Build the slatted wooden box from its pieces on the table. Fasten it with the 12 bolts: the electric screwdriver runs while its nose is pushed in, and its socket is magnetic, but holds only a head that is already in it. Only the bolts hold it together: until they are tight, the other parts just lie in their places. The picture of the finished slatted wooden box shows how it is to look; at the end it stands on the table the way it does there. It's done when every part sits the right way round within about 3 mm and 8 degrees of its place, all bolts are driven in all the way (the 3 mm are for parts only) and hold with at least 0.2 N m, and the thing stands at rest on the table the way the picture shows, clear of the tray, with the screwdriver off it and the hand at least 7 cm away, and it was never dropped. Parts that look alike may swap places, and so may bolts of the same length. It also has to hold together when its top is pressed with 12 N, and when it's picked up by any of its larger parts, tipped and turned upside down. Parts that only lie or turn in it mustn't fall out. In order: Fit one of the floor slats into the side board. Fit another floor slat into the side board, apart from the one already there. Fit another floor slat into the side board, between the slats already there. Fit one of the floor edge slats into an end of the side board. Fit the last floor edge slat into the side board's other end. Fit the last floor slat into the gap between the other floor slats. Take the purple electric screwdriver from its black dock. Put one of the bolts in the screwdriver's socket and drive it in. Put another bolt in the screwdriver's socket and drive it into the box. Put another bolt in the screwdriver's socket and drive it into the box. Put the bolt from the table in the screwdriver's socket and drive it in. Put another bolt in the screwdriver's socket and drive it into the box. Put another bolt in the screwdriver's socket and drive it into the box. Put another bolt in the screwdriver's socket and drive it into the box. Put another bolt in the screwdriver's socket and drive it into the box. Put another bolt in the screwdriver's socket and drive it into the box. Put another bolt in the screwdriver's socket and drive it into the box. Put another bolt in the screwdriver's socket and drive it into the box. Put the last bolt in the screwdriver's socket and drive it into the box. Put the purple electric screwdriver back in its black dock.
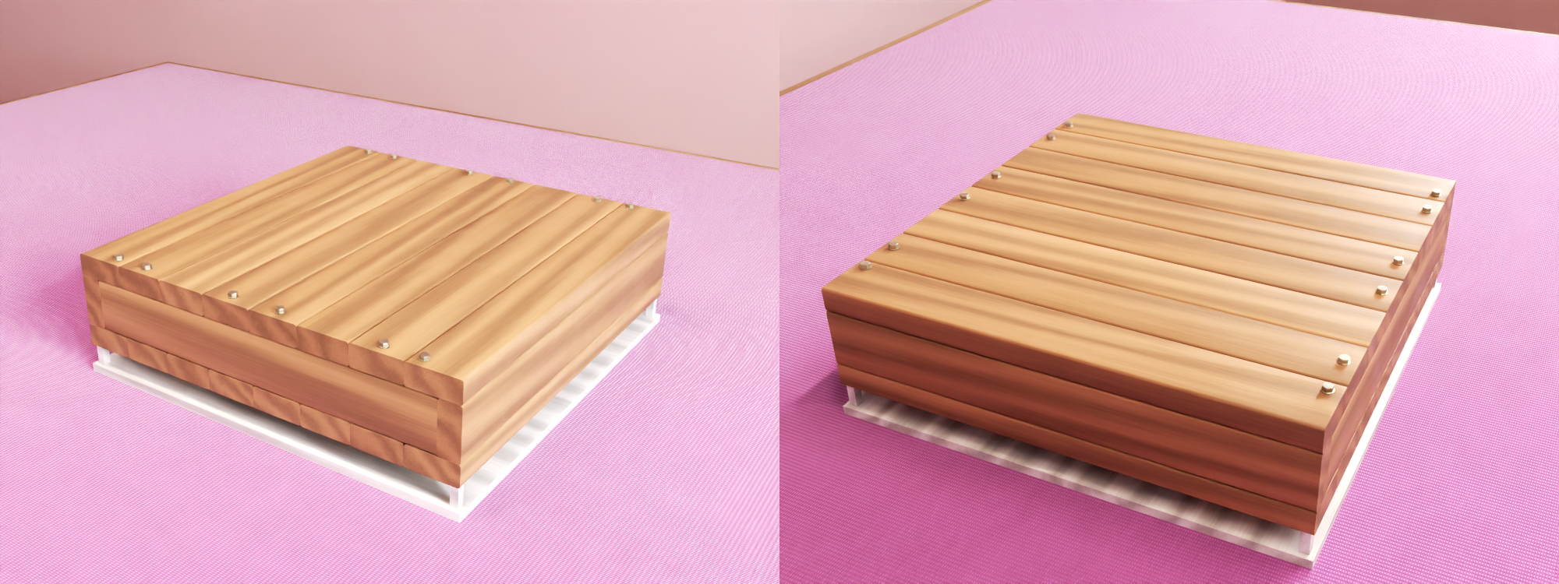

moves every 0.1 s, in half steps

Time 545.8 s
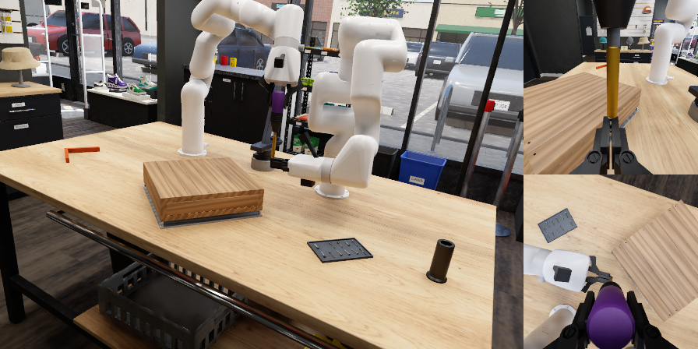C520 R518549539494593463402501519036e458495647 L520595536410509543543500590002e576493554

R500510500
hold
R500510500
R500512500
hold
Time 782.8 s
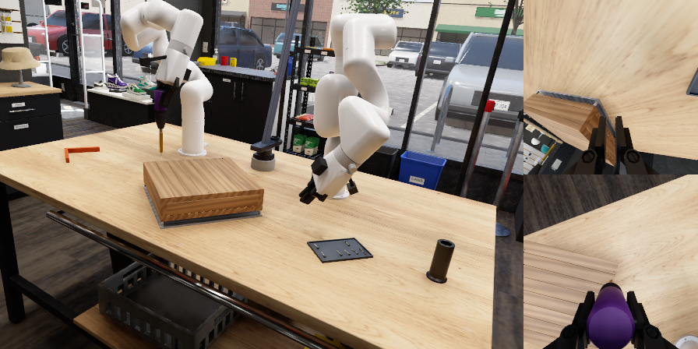C520 R426558556472592475437502578036e387507661 L543606500451582529512540409010e571491566

L509512469465550496500
L510512470468552494500
L512512469468556494503
L510514470470556493503
L509512469471556492503
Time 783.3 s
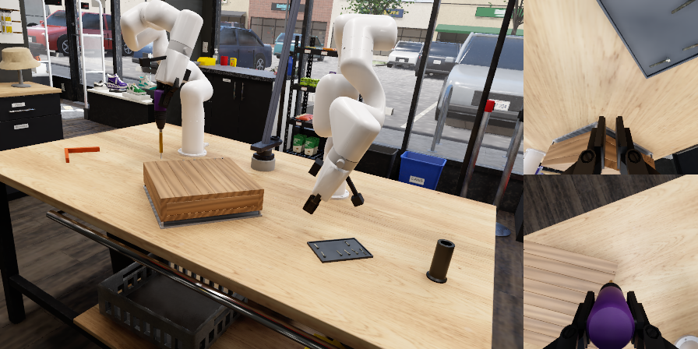C520 R426559556472593475437502578036e387507661 L545609491468592522463509408013e573491564

L511512468473556491494
L511512468476556491500
L509510469479558489500
L509508469481558488500
L507508470483554487500
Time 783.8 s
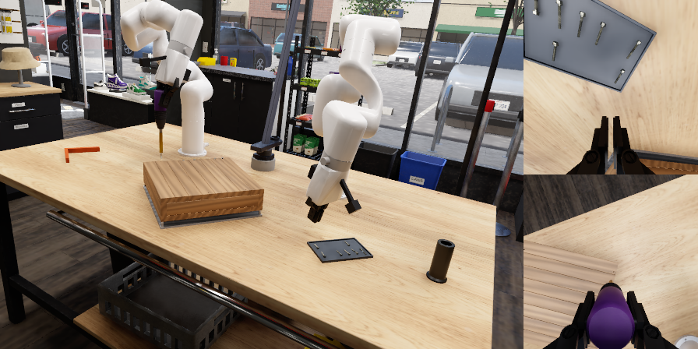C520 R426559556472593475437502578036e387507661 L548612482486598514422498438005e576492559

L509510473484552489500e518504480
L509506476488542491500
L506502482491532494500
L502500487494522494500
L503500493497512495500
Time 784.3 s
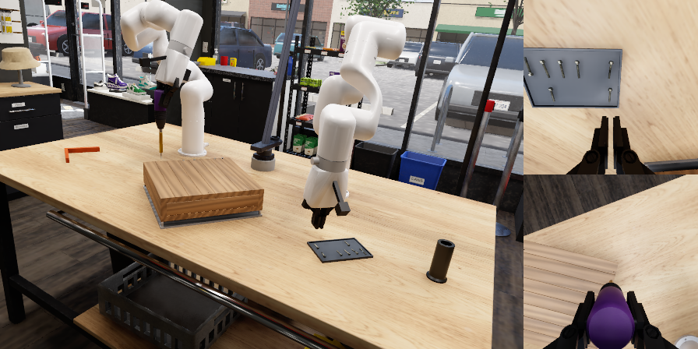C520 R426559556472593475437502578036e387507661 L550613477497600508405499469005e580493555

L501500497499506498500
L500498500500502500500
hold
hold
hold
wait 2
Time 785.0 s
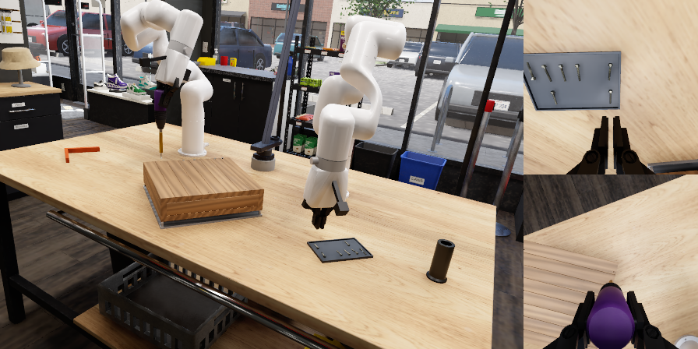C520 R426559556472593475437502578036e387507661 L550613476498600507404500471005e580493555

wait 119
L500502500
R501500502 L500510500
R501502502 L500522500
R499506503 L500536500500502500500
R499508503 L500546500500504500500
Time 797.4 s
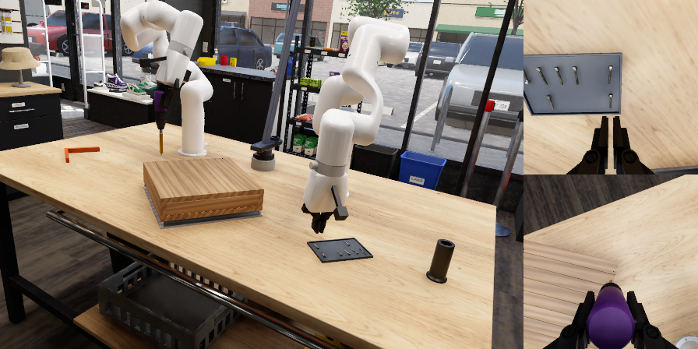C520 R426559557472593475437502578036e387507662 L550617476498600507404500472005e582494551

R499510503 L500544500
R501506502 L500540500
R500502500 L497526499
R499500498 L500518500
L502508499
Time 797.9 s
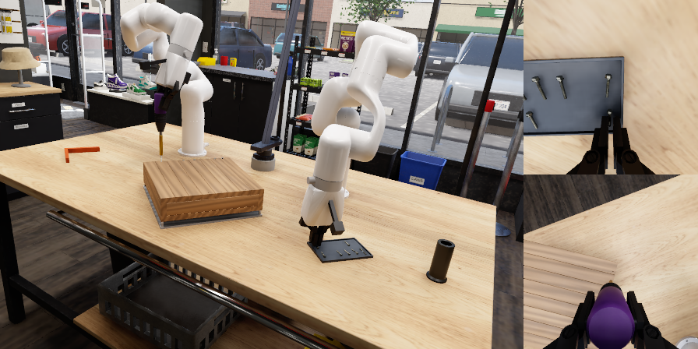C520 R426561557472593475437502578036e387507662 L550626476498600507404500473005e586498543

R497500499
R496500498 L503504498
L505504497
L507504496499500498500
R500500500 L508504498497500499500
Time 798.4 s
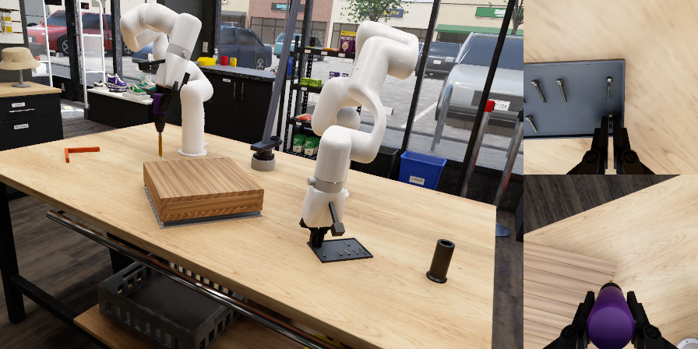C520 R425561557472593475437502578036e387508662 L550627476498600507404500473005e586498543

L506504499496500498500
R501502502 L504504502495500499500
L498502501495500499500
R503500501e495504496 L500500500495500499500
hold
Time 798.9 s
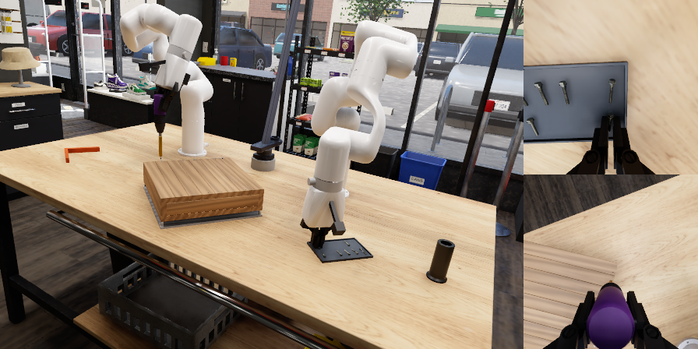C520 R426562557472593475437502578036e387508662 L551627476499600503404500474005e585497544

hold
hold
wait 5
L500500500500500500495
R501502502
R501506502
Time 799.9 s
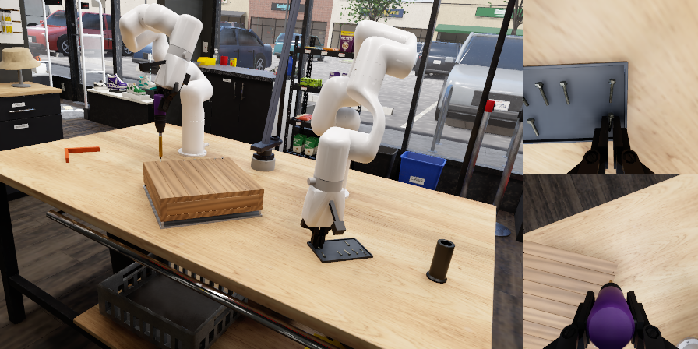C520 R426562557472593475437502578036e386508661 L551627476499600502404500474003e585497544

R500510500
R499510498
hold
R500502500
R500498500
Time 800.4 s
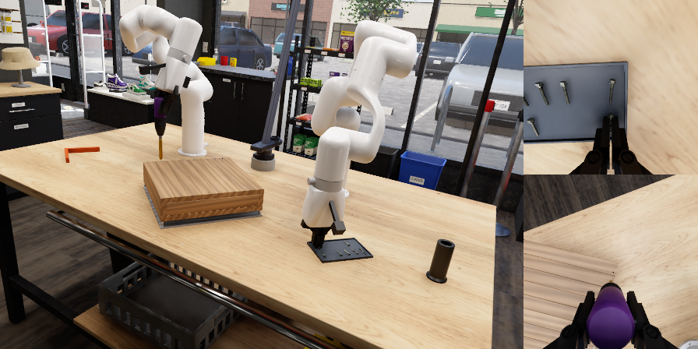C520 R426564557472593475437502578036e386508661 L551627476499600502404500474002e585497544

hold
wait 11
R500500500 L500496500
R500502500 L500490500
R501506502 L500480500500496500500
R501510502 L498472501501492502500
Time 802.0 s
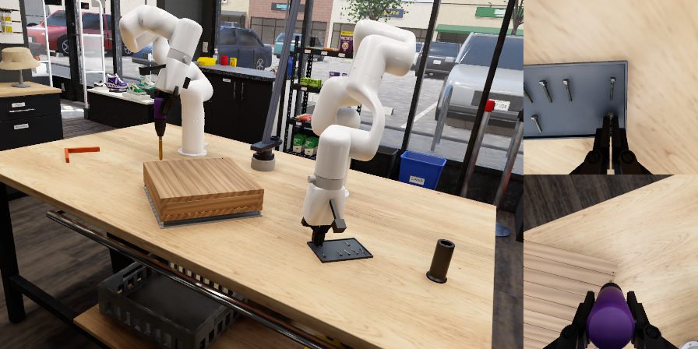C520 R426565557472593475437502578036e386508661 L551625476499600502404500473002e584496546

R500510500 L498464504503482505500
R500514500 L498460508507474508500
R500514500 L492462514511464510500
R499512503498500501500 L488464519513454513500
L487470522516446514500
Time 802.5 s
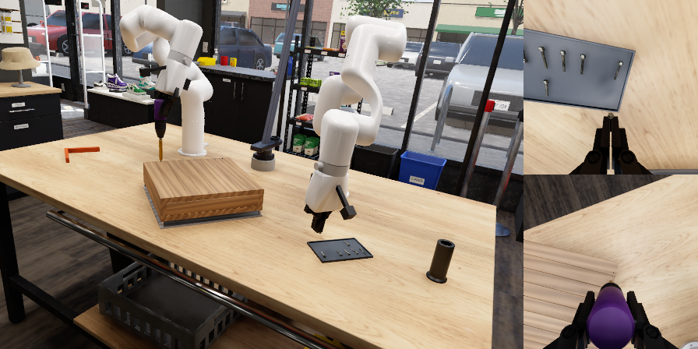C520 R426566557471592475437501578036e387508661 L549616479491599507415496448002e579493555

R498512501 L490474525518442515500
L488480526521442515500
L488480526523442514500
L487482529526442512500
L484484528527442509500
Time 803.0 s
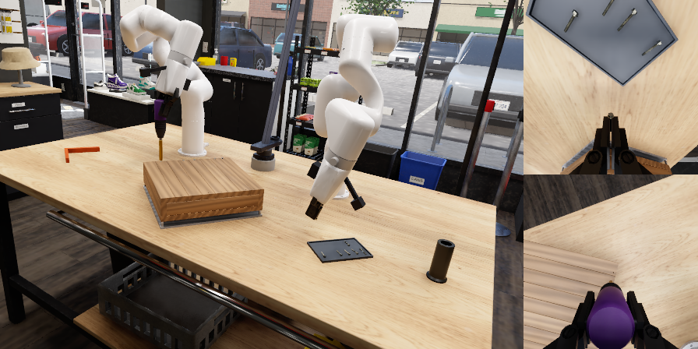C520 R426566557471593475437501578036e387508661 L546610485473595516453501412002e574491562

L485484533530444510500
R498512501 L484486535531444509500
L483486534531446509500
L481488535535446507500
R498510504 L481490535537448508500
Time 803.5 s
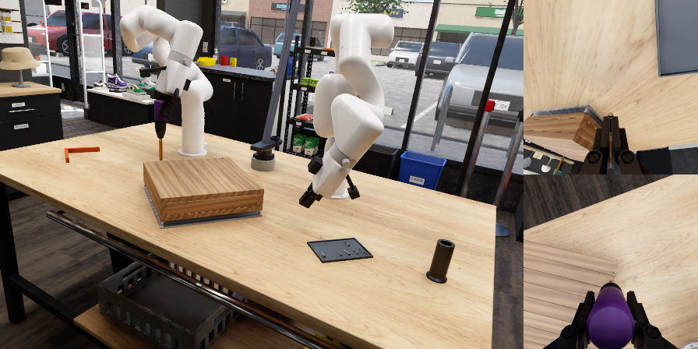C520 R426566557471593475437501578036e387508661 L541606494456587523501526403002e571491567

L484490535539450507500
R499510503 L488490533541452506500
L485490533542454503500e492500502
L484490535544454504500
R499512503 L481488535544456503500
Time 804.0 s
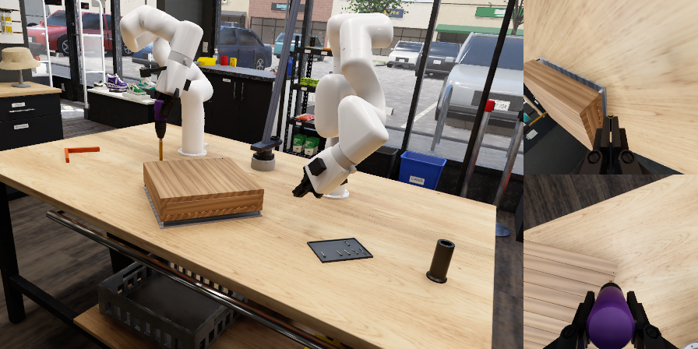C520 R426566557471592475437502578036e387508662 L538604502443577530535555424002e569491568

L483488534546456502500
L481490535549458500500
L483490534551460499500
R498512501 L484490535552462501500
L485490537552464501500
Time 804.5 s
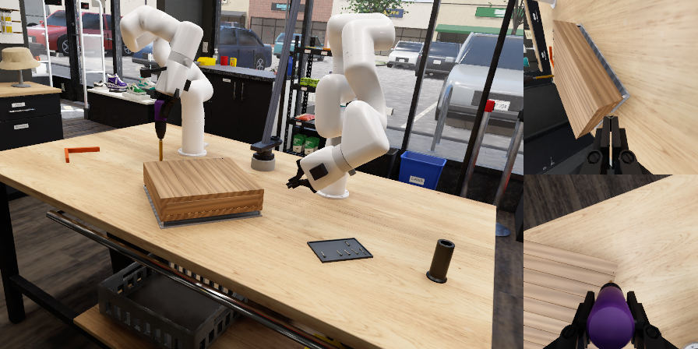C520 R426567557471592475437502578036e387508662 L533601511430562535556578472002e569491568

L484490535553466498500
R497510499 L481490535555470497500
L480490536557470498500
R498512501 L482490536557472498500
R498512501 L484490535559474497500
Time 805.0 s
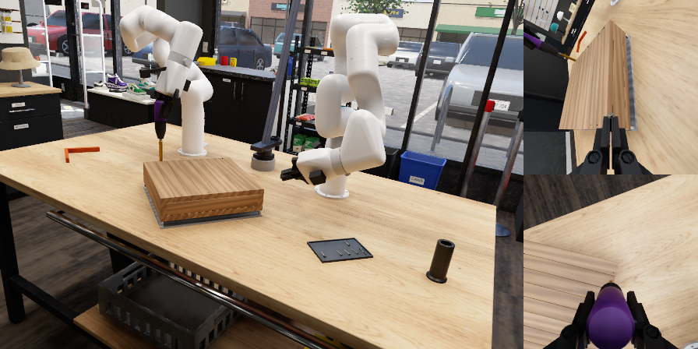C520 R426567557471592475437502578036e387508661 L528598521419543540557575534002e572491566

L486492534558478495500
L486492534561480496500
L483494534561482496500
L484494531561484496500
L484494531560486494500
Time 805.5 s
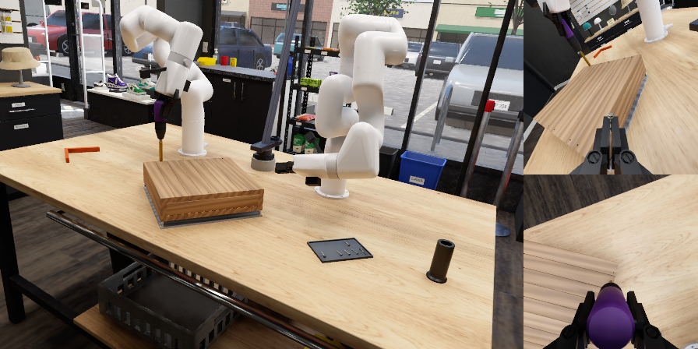C520 R426567557471592475437502578036e387508662 L524596530413524543550541576002e578491561

R499510503 L485494530557488493500
R498512501 L486496527549492496500
L488496523543492497500e530508480
L492496514528496497500
L496496512518498499500
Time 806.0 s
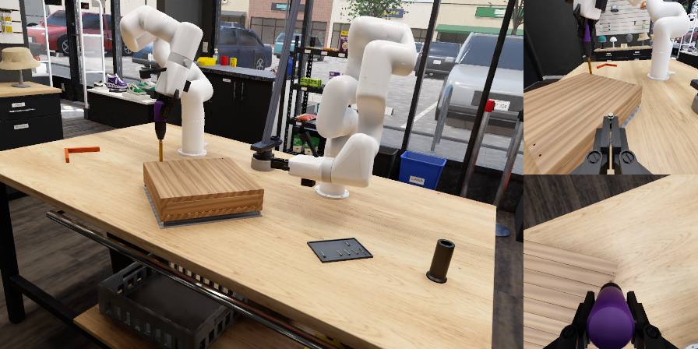C520 R426567557471592475437502578036e387508662 L520595536410510543544504590002e585493555

L498498504509498499500
hold
hold
hold
hold
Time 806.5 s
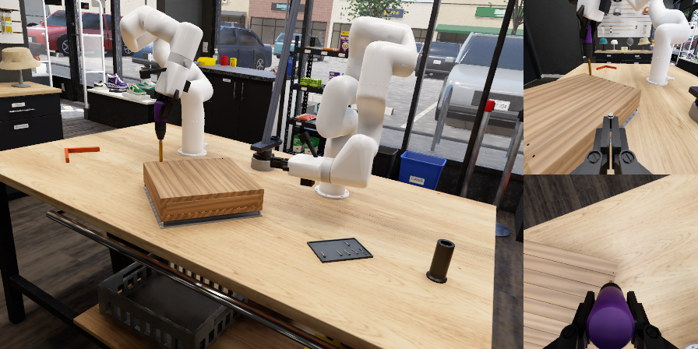C520 R426568557471592475437502578036e387508662 L520594537410508543543500590002e585493555

hold
hold
hold
hold
hold
hold
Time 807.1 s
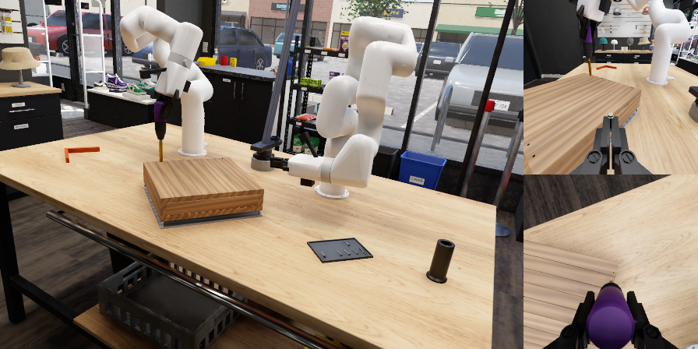C520 R426568557471592475437502578036e387508662 L520594537410508543543500590002e585493555

hold
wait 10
R498508501
R498504501
R498496501
R502484499500498500500e497502495
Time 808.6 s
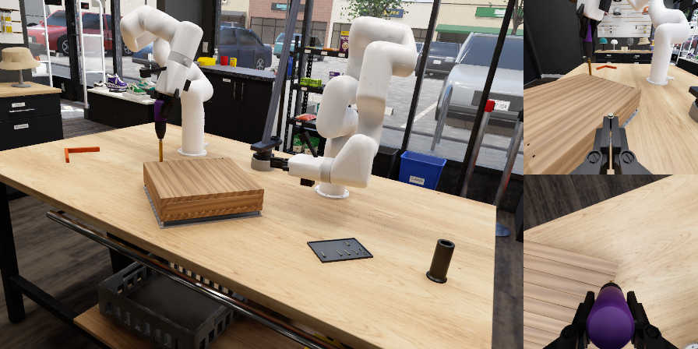C520 R426567557471592475437502578036e387508662 L520594537410508543543500590002e585493555

R510470497500496500500
R522448494500494500500
R536442494502490499500
R551444492503488501500e518486472
R565448488502484499500
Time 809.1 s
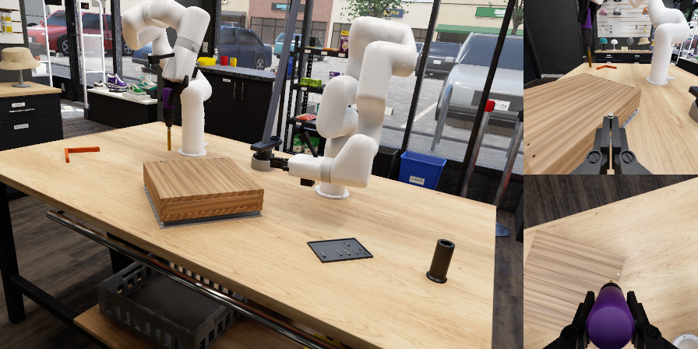C520 R433556555474593473432502573036e389506658 L520594537410508543543500590002e585493555

R576458487500482500500
R581468483500482500500
R583478482500482500500e538478463
R583480478499482498500
R584484480500482500500
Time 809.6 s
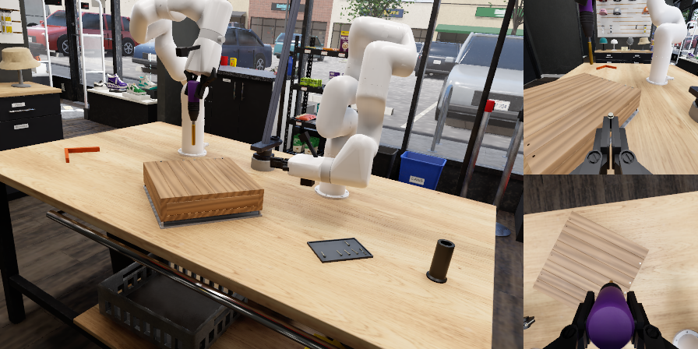C520 R456548550479593470420502560036e398500649 L520594537410508543543500590002e585493555

R593484483500480500500e550480467
R591486484500480500500
R586488480499482498500
R590490483499480498500
R588490484497480499500e561486484
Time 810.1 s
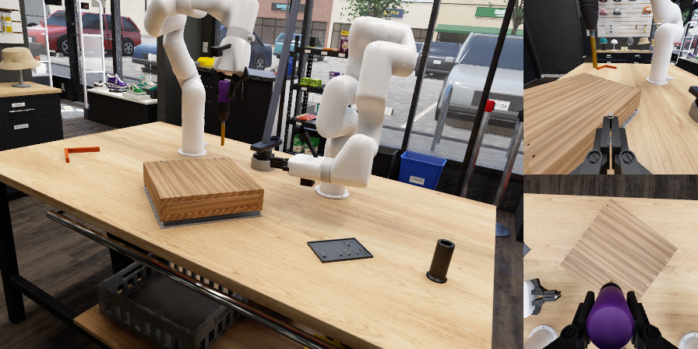C520 R477545547484593468412501547036e414495643 L520594537410508543543500590002e585493555

R590490483497480499500
R587492482497482499500
R582492485498484501500e581488507
R572494487498486501500e601490532
R569490486497486499500e647498568
